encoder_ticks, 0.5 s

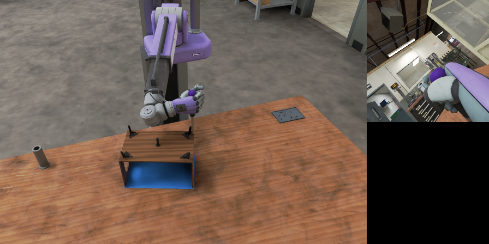R joints 22 77 166 101 -109 -18, 622 -20 357, -52 85 11, 84 47 27, 0, tips 36 65 101, 19 31 73, 6 29 74, -8 26 69, -20 27 70. Torso joints 695. Base. Camera 1567 -364 1031, -74 20 -64, 29 96 -3
2302,2926,166,3199,810,1848,0,36,65,101,19,31,73,6,29,74,-8,26,69,-20,27,70,695,0,0,2048

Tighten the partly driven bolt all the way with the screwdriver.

2303,2927,165,3196,810,1847,0,34,71,99,20,30,60,5,29,73,-9,29,54,-17,27,53,695,0,0,2048
